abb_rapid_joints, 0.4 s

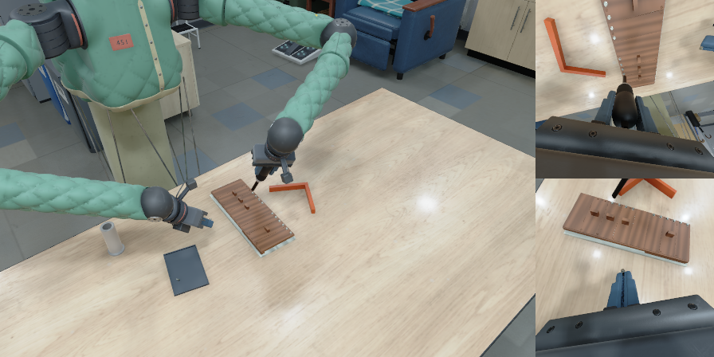R joints 83 49 -113 113 -79 32 -65, 656 -93 826, -1 64 -77, 91 32 25, 2. L joints 80 36 -91 100 -75 99 35, 678 104 934, -49 4 -87, -44 -87 21, 32. Torso joints 715. Base. Camera 1422 -450 1693, -61 46 -65, 62 78 -2
T_ROB_R: MoveAbsJ [83.3,49.2,-113.2,112.7,-78.7,31.6,-65.4], vmax, fine, tool0;
T_ROB_R: g_MoveTo 1.6;
T_ROB_L: MoveAbsJ [79.5,35.8,-91.4,99.8,-74.6,98.7,35.3], vmax, fine, tool0;
T_ROB_L: g_MoveTo 32.4;
Set_torso [715.4];
Set_base [0.0,0.0,0.0];

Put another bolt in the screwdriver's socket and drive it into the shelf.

T_ROB_R: MoveAbsJ [80.9,48.5,-112.6,113.7,-72.0,24.3,-50.0], vmax, fine, tool0;
T_ROB_R: g_MoveTo 0.3;
T_ROB_L: MoveAbsJ [79.6,35.8,-91.4,99.8,-74.5,98.9,35.3], vmax, fine, tool0;
T_ROB_L: g_MoveTo 0.0;
